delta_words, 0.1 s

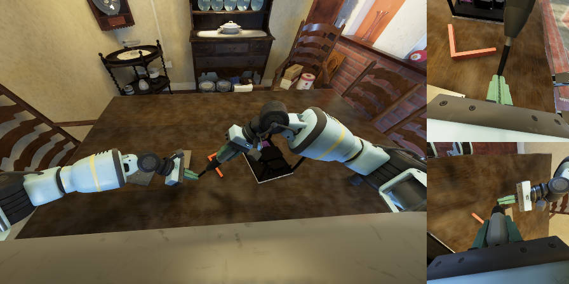R 39 414 284, -57 82 -3, -82 -57 -5, 33. L -79 562 277, 72 70 4, 6 0 -100, 2. Base. Camera 630, 0 77 64, 100 0 0

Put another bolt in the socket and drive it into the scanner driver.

R up 2 tipaway 0 close 10 L right 2 up 3 tipright 1 close 2 B500500500
